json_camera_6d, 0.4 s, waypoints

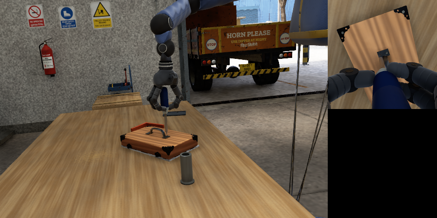R 9 5 1240, 1 98 22, -91 9 -40, 16, tips 0 -20 157, 15 15 159, -15 22 159. Base. Camera 1222, -8 -97 -23
{"arm": {"position": [0.009, 0.005, 1.240], "rotation": [0.407, 0.194, -0.893, -0.913, 0.095, -0.396], "gripper": 0.016, "thumb": [0.000, -0.020, 0.157], "index": [0.015, 0.015, 0.159], "middle": [-0.015, 0.022, 0.159]}, "base": [0.000, 0.000, 0.000]}

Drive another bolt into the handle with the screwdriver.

{"arm": {"position": [0.011, 0.006, 1.239], "rotation": [0.407, 0.195, -0.892, -0.913, 0.095, -0.396], "gripper": 0.002, "thumb": [0.000, -0.008, 0.151], "index": [0.015, 0.011, 0.157], "middle": [-0.015, 0.004, 0.149]}, "base": [0.000, 0.000, 0.000]}
